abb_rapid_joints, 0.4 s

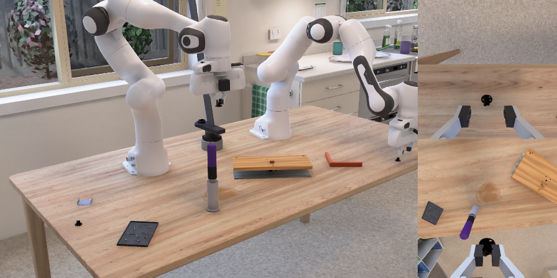R joints 42 -34 -28 144 -17 67 34, 439 -286 357, 0 0 -100, 15 99 0, 11. L joints -11 37 -2 109 2 34 -16, 669 509 58, 0 0 -100, -1 -100 0, 45. Camera 1762 -1280 768, -77 55 -31, 59 81 -2
T_ROB_R: MoveAbsJ [42.3,-33.9,-27.6,144.1,-16.6,67.3,33.7], vmax, fine, tool0;
T_ROB_R: g_MoveTo 10.8;
T_ROB_L: MoveAbsJ [-11.5,37.0,-2.4,108.8,2.3,34.1,-15.7], vmax, fine, tool0;
T_ROB_L: g_MoveTo 44.5;

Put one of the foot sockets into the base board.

T_ROB_R: MoveAbsJ [48.4,-34.1,-26.4,155.1,-17.0,57.0,26.2], vmax, fine, tool0;
T_ROB_R: g_MoveTo 0.0;
T_ROB_L: MoveAbsJ [-11.5,37.0,-2.4,108.9,2.3,34.1,-15.7], vmax, fine, tool0;
